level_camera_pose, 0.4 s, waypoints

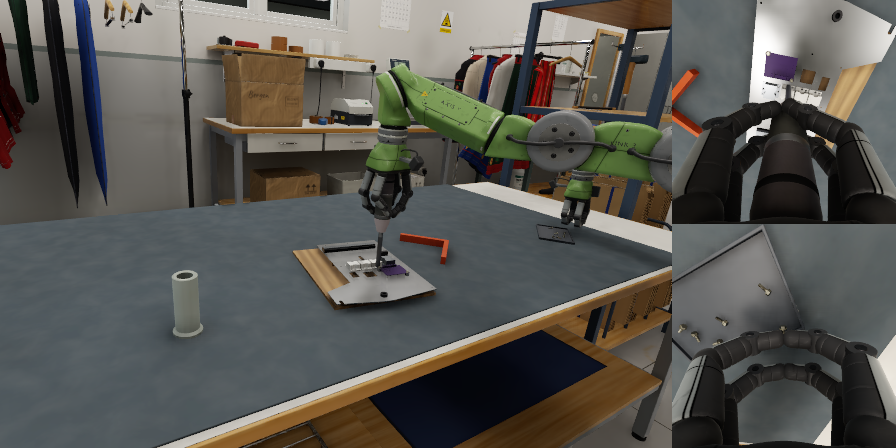R 769 379 1256, 3 100 -3, 69 0 72, 0, tips 18 -6 131, 18 7 130, -18 6 130, -18 -6 130. L 119 252 876, 0 100 6, -85 3 -52, 0, tips 22 5 141, 18 -10 143, -18 -9 143, -18 17 145. Base. Camera 404, 2 31 95, 100 -6 0
R692595564503600497569500572000t500500500i500500500m500500500r500500500 L530563469500600506415503448000t500500500i500500500m500500500r500500500 B500500500

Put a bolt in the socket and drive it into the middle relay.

Rt500509494i499486491m500487491r500513492 L530557469500600506415503448000t496492495i500523488m500521488r500472486
